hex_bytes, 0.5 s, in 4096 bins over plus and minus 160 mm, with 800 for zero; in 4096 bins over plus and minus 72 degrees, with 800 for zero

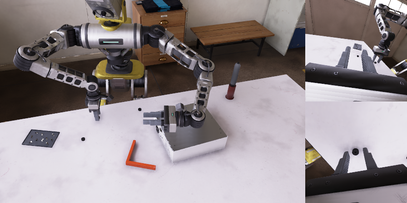R -284 929 976, 0 100 1, 4 1 -100, 36. L -26 740 760, -100 0 2, 2 0 100, 30. Base. Camera 1710, 0 65 76, 100 0 0

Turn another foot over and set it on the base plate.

8048018368008007FAAB2800800800800800800B9B800800800
